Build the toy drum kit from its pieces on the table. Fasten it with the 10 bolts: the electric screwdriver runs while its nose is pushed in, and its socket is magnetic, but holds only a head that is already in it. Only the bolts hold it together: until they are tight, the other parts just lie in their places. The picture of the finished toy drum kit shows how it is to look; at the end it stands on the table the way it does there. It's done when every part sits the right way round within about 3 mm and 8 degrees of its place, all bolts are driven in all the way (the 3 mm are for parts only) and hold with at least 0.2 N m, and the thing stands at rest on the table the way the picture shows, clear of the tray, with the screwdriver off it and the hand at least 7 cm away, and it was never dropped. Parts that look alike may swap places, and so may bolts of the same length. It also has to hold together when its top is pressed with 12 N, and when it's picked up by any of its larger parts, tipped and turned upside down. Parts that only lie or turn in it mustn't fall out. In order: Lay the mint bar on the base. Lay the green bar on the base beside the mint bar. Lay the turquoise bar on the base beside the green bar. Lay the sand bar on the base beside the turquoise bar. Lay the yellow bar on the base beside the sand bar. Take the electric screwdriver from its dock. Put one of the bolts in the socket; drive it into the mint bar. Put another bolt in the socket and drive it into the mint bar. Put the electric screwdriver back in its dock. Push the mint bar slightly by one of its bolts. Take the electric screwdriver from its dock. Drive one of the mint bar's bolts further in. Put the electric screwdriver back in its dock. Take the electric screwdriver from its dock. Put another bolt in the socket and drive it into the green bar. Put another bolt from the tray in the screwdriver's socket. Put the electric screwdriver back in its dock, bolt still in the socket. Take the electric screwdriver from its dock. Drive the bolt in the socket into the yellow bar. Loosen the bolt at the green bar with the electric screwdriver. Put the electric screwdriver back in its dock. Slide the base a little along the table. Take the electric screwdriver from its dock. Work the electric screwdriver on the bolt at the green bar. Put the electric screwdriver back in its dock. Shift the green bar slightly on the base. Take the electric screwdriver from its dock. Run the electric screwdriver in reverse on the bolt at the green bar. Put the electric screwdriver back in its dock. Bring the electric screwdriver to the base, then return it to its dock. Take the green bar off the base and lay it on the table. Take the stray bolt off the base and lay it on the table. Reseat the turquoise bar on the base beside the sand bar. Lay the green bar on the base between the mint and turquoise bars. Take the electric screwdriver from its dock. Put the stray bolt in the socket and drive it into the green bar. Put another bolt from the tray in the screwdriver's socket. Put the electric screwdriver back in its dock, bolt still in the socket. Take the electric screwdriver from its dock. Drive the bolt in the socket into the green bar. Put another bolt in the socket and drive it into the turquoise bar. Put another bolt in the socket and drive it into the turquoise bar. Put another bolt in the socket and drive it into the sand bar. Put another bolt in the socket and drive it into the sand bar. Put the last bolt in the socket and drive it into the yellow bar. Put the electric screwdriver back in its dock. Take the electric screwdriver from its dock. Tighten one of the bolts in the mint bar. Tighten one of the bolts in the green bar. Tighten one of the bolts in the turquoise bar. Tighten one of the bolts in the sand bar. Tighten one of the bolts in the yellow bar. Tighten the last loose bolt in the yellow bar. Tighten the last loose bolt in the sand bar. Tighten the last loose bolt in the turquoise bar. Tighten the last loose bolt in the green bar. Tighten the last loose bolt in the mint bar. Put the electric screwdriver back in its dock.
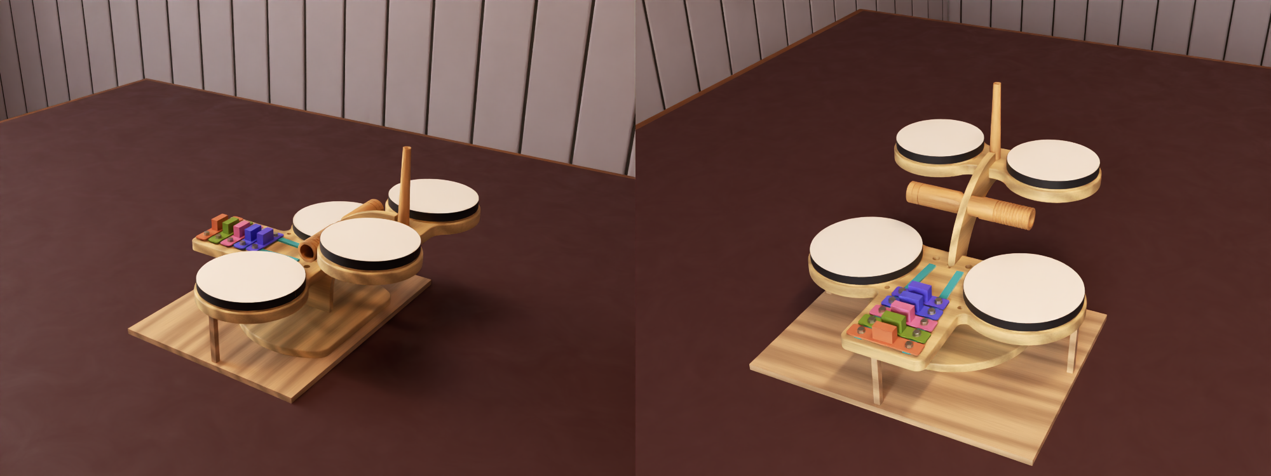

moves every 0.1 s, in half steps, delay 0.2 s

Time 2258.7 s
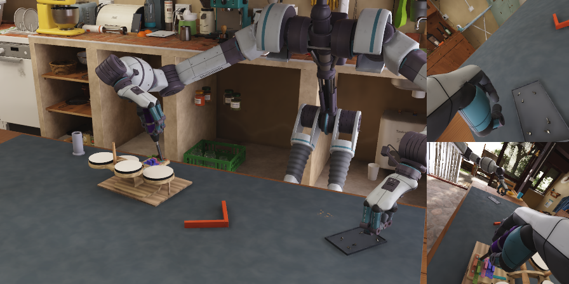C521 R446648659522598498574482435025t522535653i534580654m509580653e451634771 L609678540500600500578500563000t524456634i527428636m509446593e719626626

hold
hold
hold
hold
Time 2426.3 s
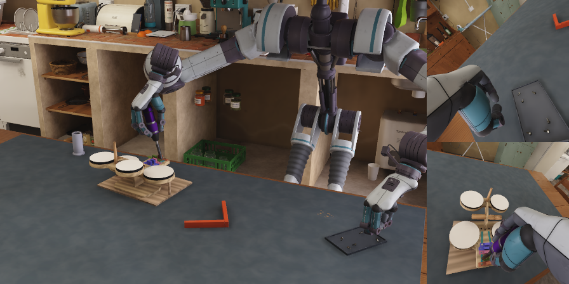C521 R447648659524597501412523458025t522536653i533580654m509582654e451633777 L609678541500600500578500562000t524456634i527428636m509446593e719626626

hold
hold
hold
hold
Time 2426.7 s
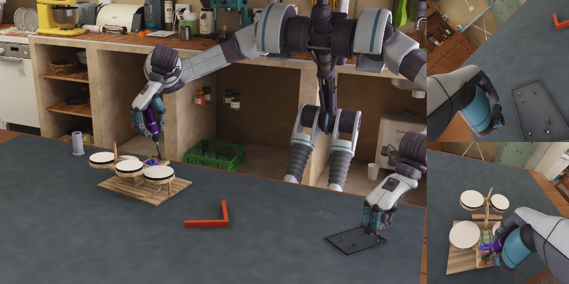C521 R447649659524597501412523458025t522536653i533580654m509582654e451633777 L609678541500600500578500562000t524456634i527428636m509446593e719626626

hold
hold
hold
hold
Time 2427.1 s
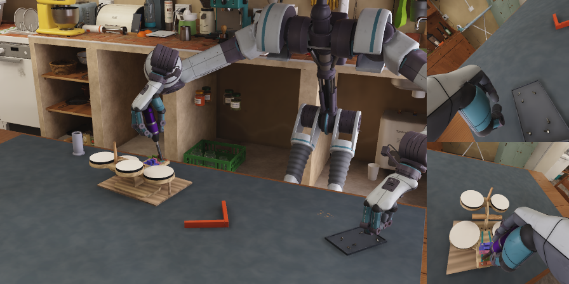C521 R447649659524597501412522458025t522536653i533580654m509582654e451633777 L609678541500600500578500562000t524456634i527428636m509446593e719626626

hold
hold
hold
hold
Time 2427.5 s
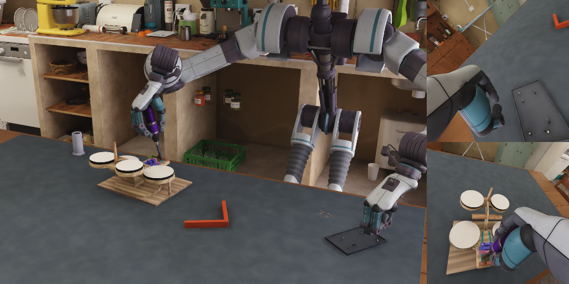C521 R447649659524597501412522458025t522536653i533580654m509582654e451633777 L609678541500600500578500562000t524456634i527428636m509446593e719626626

hold
hold
hold
hold
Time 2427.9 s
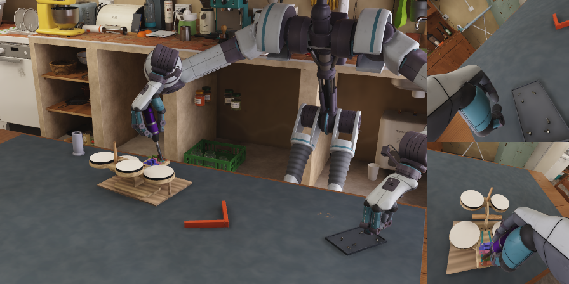C521 R447649659524597501412523458025t522536653i533580654m509582654e451633777 L609678541500600500578500562000t524456634i527428636m509446593e719626626

hold
hold
hold
hold
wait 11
